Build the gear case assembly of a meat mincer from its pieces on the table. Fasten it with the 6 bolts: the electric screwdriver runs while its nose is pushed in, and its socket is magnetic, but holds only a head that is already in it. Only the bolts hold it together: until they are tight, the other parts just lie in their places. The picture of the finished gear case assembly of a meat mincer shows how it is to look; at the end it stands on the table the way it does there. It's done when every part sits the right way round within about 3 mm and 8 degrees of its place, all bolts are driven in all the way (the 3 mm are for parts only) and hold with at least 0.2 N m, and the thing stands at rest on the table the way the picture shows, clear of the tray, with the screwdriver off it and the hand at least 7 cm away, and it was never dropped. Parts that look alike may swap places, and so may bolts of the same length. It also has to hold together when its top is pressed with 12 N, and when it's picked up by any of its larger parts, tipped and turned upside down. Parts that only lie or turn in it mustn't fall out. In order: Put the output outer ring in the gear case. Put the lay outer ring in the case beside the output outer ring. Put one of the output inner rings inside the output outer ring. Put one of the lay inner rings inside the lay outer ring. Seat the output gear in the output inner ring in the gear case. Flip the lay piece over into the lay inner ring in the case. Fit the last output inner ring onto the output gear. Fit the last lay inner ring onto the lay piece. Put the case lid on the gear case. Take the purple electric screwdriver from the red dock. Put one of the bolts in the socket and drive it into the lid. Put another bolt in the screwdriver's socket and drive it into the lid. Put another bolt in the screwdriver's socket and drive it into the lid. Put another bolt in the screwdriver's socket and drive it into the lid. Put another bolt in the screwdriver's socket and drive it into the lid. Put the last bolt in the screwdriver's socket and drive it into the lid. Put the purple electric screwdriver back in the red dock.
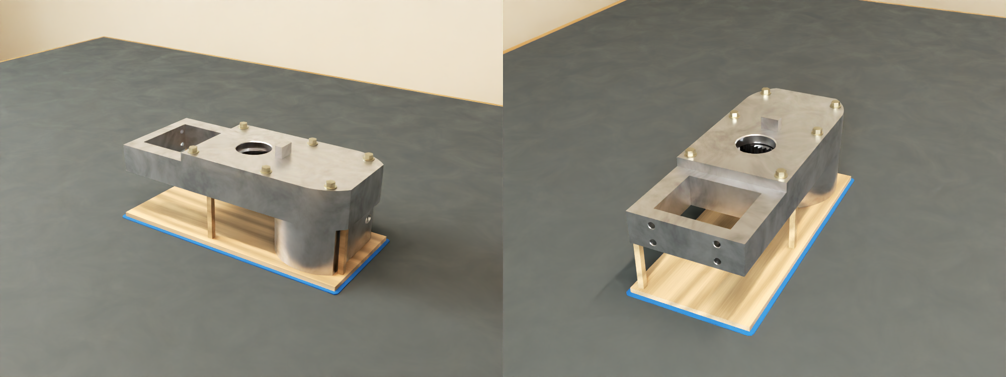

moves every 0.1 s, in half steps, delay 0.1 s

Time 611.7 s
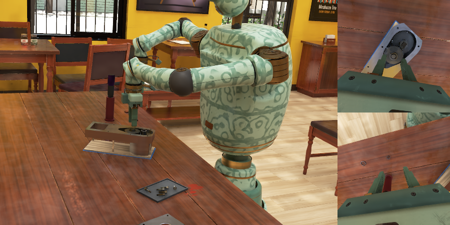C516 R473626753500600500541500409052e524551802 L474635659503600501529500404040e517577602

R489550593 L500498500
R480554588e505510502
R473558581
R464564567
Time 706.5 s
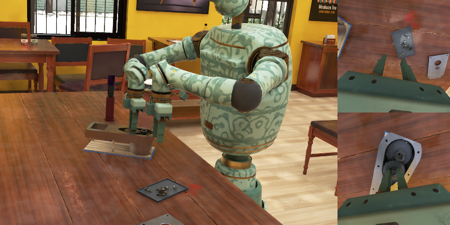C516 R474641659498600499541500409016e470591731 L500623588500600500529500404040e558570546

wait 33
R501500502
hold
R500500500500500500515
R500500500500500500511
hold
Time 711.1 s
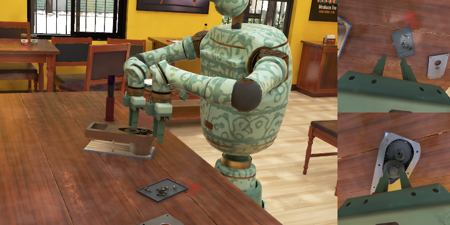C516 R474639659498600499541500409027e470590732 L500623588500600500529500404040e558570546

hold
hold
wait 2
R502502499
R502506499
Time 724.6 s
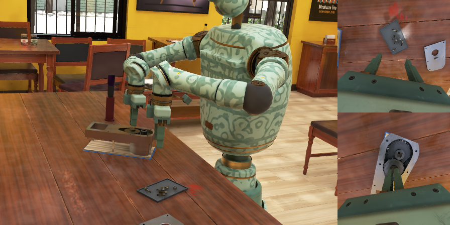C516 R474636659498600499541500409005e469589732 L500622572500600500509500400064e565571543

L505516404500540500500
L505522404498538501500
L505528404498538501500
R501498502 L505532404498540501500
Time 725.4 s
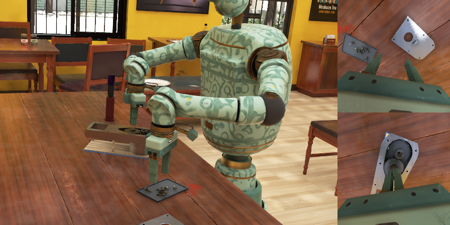C516 R474636659498600499541500409005e469588731 L503634532500600501453501412064e575578541

L503552417498540501500
L502550428498536501500
L501544438496530502500
L499534457496522502500
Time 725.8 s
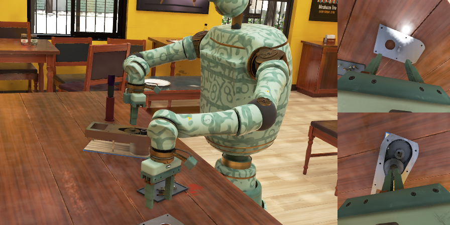C516 R474636659498600499541500409005e469588731 L503644515500600501431501428064e570583544

L499522473496514502500
L501510488498506501500
hold
hold
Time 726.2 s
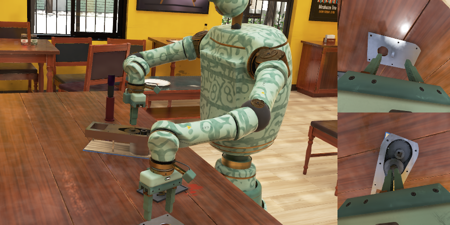C516 R474636659498600499541500409005e469588731 L503648510500600500425500434064e566585546

hold
hold
L500498500
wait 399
L501502502500500500460
L500512504
L499526507500502500500
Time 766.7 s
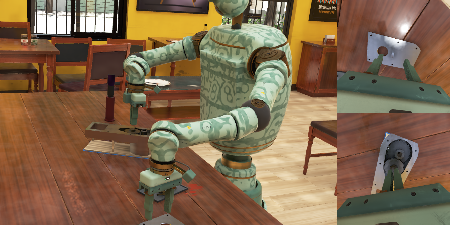C516 R474636659498600499541500409005e469588731 L503649510500600500425500434041e566585546

L499542507
L499548507498502501500
L498542505
L501532502
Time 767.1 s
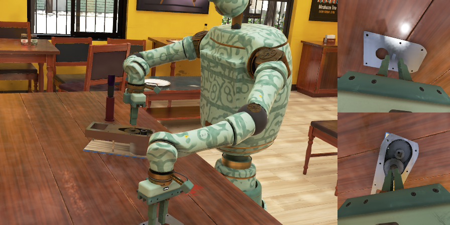C516 R474636659498600499541500409005e469588731 L503657512499600500424499435024e565588547

L501518502
L501508502
hold
hold
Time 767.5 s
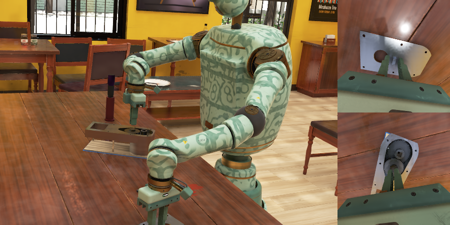C516 R474636659498600499541500409005e469588731 L503661512499600500424499435024e564590549

L502500499500500500476
hold
hold
L500500500
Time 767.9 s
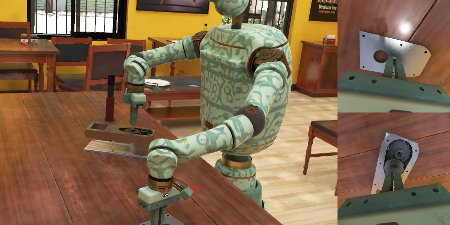C516 R474636659498600499541500409005e469588731 L503661512499600500424499435008e564590549

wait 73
R497496506 L500494500
R492490514 L500488500
R484480529 L499476510500496500500
R477472546 L496464522500490500500
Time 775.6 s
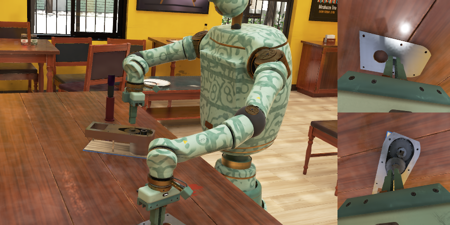C516 R473634661498600499541500409005e469587733 L503660512499600500424499435008e564590548

R466466564 L491454541500480500500
R460464574501500497500 L488450561501472502500
R457464580e514478572 L484450579501464502500
R456470583 L482454592502458499500
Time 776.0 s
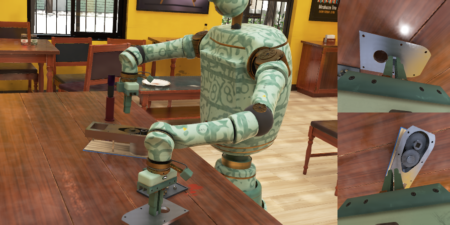C516 R465627674499600499541499409005e469582745 L501652522499600499436499423008e569587546

R453476585 L478458598502454499500
R450480584 L477460601502454499500
R453486585502500499500 L479462600502454499500
R454494584 L478464603501454502500
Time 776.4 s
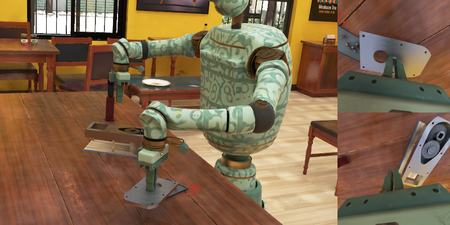C516 R455622692499600499541499409005e474578760 L497644542500600499465499406008e570585545

R460502577 L479466604501454502500
R465506565 L479468604502452499500
R474508548 L479468604502452499500
R483506532 L477470604502454499500
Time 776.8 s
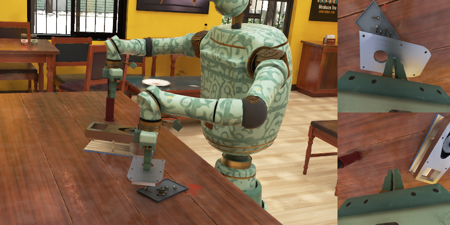C516 R446623707500600499541499409005e479576770 L492637563500600499499499400008e564582546

R493504517 L478472605500454500500
L478476605500454500500
L478478607501454502500
L478480607503454501500
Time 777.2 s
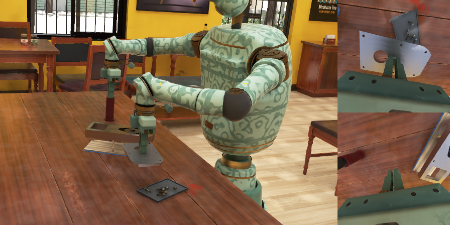C516 R445624710500600500541500409005e481576773 L488633585500600499533499406008e553579551

L480480606502454499500
L478482607500452500500
L478484607500452500500
L480486606501454502500
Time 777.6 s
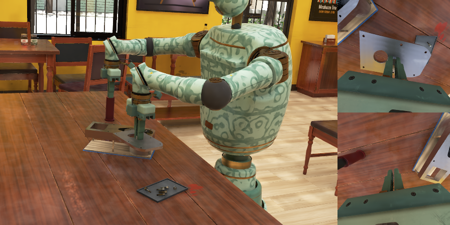C516 R445624710500600500541500409005e481576773 L483630607501600499563499422008e539574560

L480490606501454502500
L478492607501454502500
L478494607500454500500e450492580
L480498606500454500500
